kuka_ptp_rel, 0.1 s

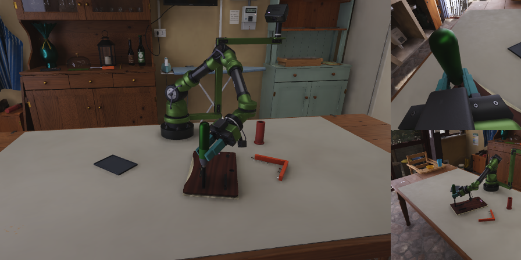R joints -53 49 -42 88 -54 60 94, 529 44 142, 43 -75 -51, -86 -50 1, 32. Camera 1257 -93 507, -92 14 -36, 15 99 0

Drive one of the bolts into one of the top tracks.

GRIP(22.5)
